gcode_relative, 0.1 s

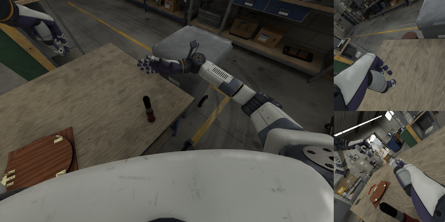R 496 8 262, -68 73 -9, 73 68 2, 30, tips 55 104 75, 27 143 97, 4 153 102, -18 145 98, -40 123 85. L 540 300 374, -1 0 -100, -100 0 1, 6, tips 15 -32 124, 16 -61 126, 7 -44 74, -10 -40 66, -21 -40 59. Base. Camera 116 -9 610, 49 -6 -87, -13 -99 0

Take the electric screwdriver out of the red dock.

T1 G91 G1 X-9.5 Y11.8 Z-9.9 A2.4 B0.8 C1.2 S29.7
T2 G91 G1 X0.0 Y0.0 Z0.0 A0.0 B0.0 C0.0 S5.4
